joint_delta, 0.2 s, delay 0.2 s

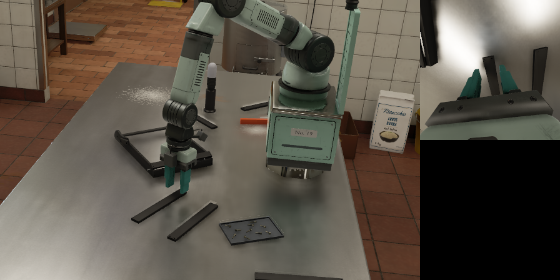R joints -35 56 8 106 -20 19 -1, 345 276 36, 0 0 -100, -87 49 0, 42. Camera 143 1740 874, 7 -90 -42, -99 -11 6

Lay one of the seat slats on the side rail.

R493529491489497480504500
